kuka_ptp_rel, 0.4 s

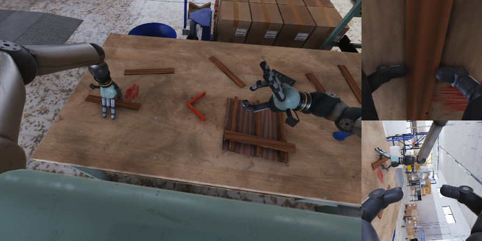R joints 87 71 -122 107 20 55 74, 471 -151 310, 0 100 3, 0 -3 100, 48, tips 0 -34 129, 23 102 129, 0 32 131, -23 101 131. L joints 84 39 -124 56 -57 16 -71, 598 423 2, -3 0 -100, 100 -8 -3, 35, tips 0 27 129, 23 -94 137, 0 -25 130, -23 -94 137. Torso joints 746. Base. Camera 121 8 697, 51 7 -86, 14 -99 0

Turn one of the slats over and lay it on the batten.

R: PTP_REL {A1 0.19, A2 0.21, A3 0.01, A4 0.25, A5 -0.20, A6 -0.03, A7 -0.03}
R: GRIP(48.2)
L: PTP_REL {A1 0.68, A2 0.41, A3 0.10, A4 0.76, A5 -0.52, A6 -0.18, A7 0.05}
L: GRIP(20.0)
L: SET_ring({ring_x 0.0, ring_y 1.2, ring_z 0.9})
